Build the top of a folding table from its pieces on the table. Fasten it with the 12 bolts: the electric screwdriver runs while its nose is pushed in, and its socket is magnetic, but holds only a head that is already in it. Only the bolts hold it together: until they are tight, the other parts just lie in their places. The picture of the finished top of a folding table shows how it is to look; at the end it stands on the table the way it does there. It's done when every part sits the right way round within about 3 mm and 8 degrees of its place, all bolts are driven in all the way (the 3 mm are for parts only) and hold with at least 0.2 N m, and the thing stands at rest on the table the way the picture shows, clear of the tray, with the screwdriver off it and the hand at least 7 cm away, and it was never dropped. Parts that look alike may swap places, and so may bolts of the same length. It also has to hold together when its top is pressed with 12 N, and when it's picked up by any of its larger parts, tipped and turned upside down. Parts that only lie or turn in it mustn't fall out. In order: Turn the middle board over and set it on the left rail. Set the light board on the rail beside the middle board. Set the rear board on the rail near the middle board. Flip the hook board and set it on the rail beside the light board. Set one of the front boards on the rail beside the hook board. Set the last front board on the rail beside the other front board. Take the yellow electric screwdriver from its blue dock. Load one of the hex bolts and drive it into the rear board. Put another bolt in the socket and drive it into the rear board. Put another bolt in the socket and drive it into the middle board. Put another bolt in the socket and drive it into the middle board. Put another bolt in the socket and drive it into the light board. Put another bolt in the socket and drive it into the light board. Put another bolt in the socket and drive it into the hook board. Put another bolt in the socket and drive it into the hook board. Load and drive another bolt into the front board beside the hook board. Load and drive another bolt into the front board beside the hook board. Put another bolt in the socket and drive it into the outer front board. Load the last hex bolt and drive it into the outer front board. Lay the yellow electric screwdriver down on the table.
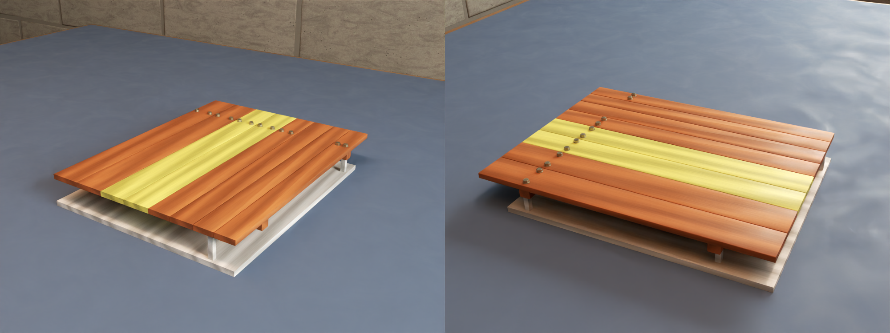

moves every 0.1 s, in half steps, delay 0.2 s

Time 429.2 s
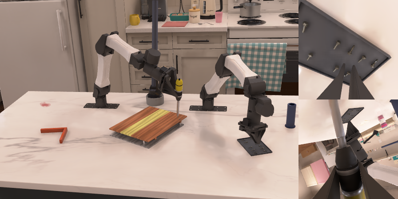C522 R525671679577541452560475576032 L608710631497599485562490422011

L508504507
R515448493
hold
hold
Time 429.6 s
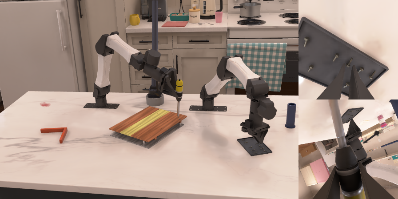C522 R525672679578541452560475576032 L611711633500600491560493421011

R516448490486498484500 L503504505504500499500
hold
R517446494
hold
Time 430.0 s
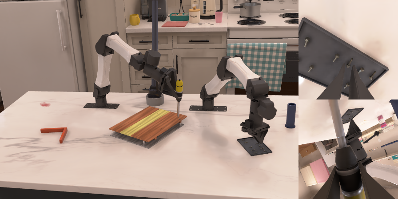C522 R525673679578540452560475576032 L611711633500600492560494420011

hold
hold
hold
hold
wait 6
